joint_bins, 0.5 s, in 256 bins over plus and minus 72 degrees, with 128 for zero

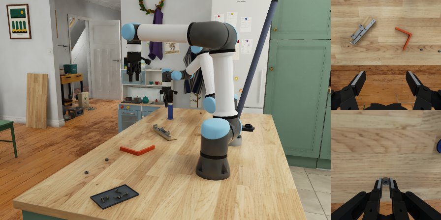R joints -36 20 107 124 88 -37, 584 -626 79, -3 6 -100, -1 100 6, 15. L joints 16 6 81 87 90 16, 541 146 364, 0 1 -100, 0 100 1, 85. Camera -59 1540 522, 28 -94 -21, -96 -29 1

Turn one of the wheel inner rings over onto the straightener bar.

135 125 109 75 113 127 0 135 125 136 142 126 128 255
